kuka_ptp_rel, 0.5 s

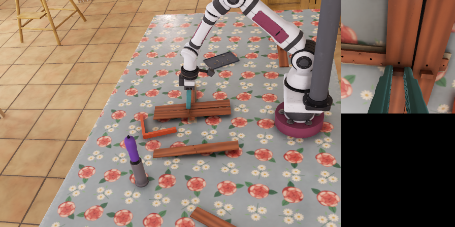R joints 8 42 106 -1 28 -32, 425 -52 32, 14 3 -99, -18 98 0, 17. Camera 111 1071 959, 26 -73 -64, -97 -22 -14

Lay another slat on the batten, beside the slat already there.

PTP_REL {A1 0.00, A2 -0.94, A3 0.22, A4 -0.32, A5 0.71, A6 -0.03}
GRIP(28.6)
